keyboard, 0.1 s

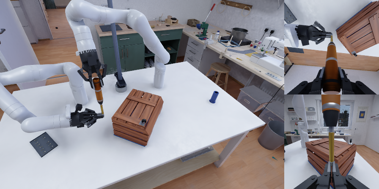R -221 626 554, 92 15 35, 35 0 -94, 2. L -201 410 563, 22 88 -42, 88 1 48, 30. Camera 807, 2 64 77, 100 -3 0

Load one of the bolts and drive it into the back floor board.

R> z15 L> r2 x29
